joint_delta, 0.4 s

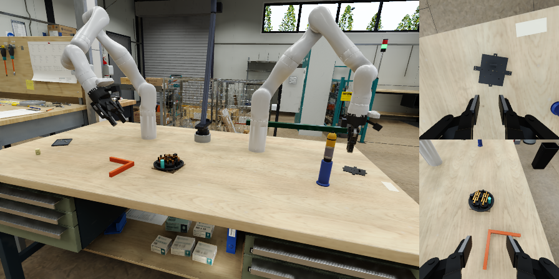R joints -42 34 -42 105 -20 53 107, 469 -236 202, 0 62 -79, 100 1 0, 58. L joints -88 32 -20 106 15 44 162, 181 741 110, 0 0 -100, 98 -21 0, 34. Camera 1278 377 410, -93 -24 -29, -26 96 3

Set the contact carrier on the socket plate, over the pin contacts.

L509581477407545525495500
